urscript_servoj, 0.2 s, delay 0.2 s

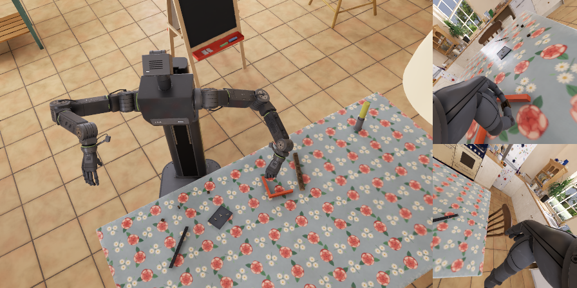R joints 126 63 -99 111 -94 81 -131, 504 -260 1197, 0 0 -100, 100 0 0, 81, tips 13 -10 103, 18 89 104, 3 89 105, -11 90 102, -24 88 86. L joints -46 52 38 93 101 -60 -72, 293 512 809, 3 -2 -100, -79 61 -4, 4, tips 15 -27 90, 15 -49 91, 6 -37 53, -9 -36 47, -18 -35 43. Torso joints 732. Base. Camera 1354 347 2513, -60 -6 -80, -1 100 -6
servoj([2.1977, 1.0936, -1.7331, 1.9362, -1.6420, 1.4065, -2.2927]) # right
rq_move(0) # right
set_thumb([0.013, -0.010, 0.103]) # right
set_index([0.018, 0.089, 0.104]) # right
set_middle([0.003, 0.089, 0.105]) # right
set_ring([-0.011, 0.090, 0.102]) # right
set_little([-0.024, 0.088, 0.086]) # right
servoj([-0.8040, 0.9114, 0.6637, 1.6217, 1.7714, -1.0500, -1.2531]) # left
rq_move(242) # left
set_thumb([0.015, -0.027, 0.090]) # left
set_index([0.015, -0.049, 0.091]) # left
set_middle([0.006, -0.037, 0.053]) # left
set_ring([-0.009, -0.036, 0.047]) # left
set_little([-0.018, -0.035, 0.043]) # left
set_torso([0.732])
set_base([0.000, 0.000, 0.0000])

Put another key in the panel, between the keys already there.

servoj([-0.8202, 0.8814, 0.7450, 1.4836, 1.7624, -0.9731, -1.1542]) # left
rq_move(255) # left
set_thumb([0.015, -0.031, 0.088]) # left
set_index([0.016, -0.045, 0.089]) # left
set_ring([-0.009, -0.036, 0.046]) # left
set_base([0.000, 0.000, -0.0001])
